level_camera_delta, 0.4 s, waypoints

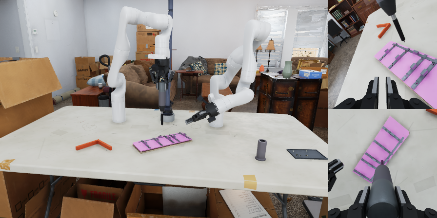R -9 226 1219, 0 100 1, -91 -1 42, 37. L 134 397 1161, -90 42 -12, 11 47 88, 10. Camera 542, 0 28 96, 100 0 0

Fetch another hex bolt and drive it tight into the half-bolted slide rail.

R513529517500498500463 L562471454460524477499
